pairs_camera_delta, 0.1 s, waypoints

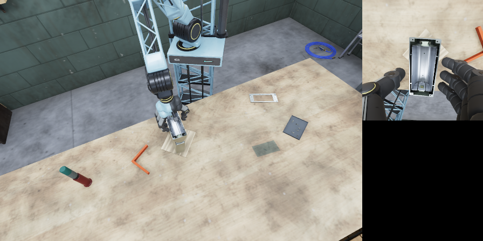R -35 1 889, 15 54 83, -93 35 -6, 73, tips 0 -49 176, 30 48 178, 0 48 178, -30 47 178. Base. Camera 970, -10 -56 -82

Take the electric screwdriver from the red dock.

position x=-7 y=+0 z=-11 rotation rx=+0.1 ry=-1.4 rz=-1.5 grip=+1 thumb thumb_x=+0 thumb_y=+0 thumb_z=+0 index index_x=+0 index_y=+0 index_z=+0 middle middle_x=+0 middle_y=-1 middle_z=+0 ring ring_x=+0 ring_y=+0 ring_z=+0 | base forward=+0 left=+0 turn_left=+0.0
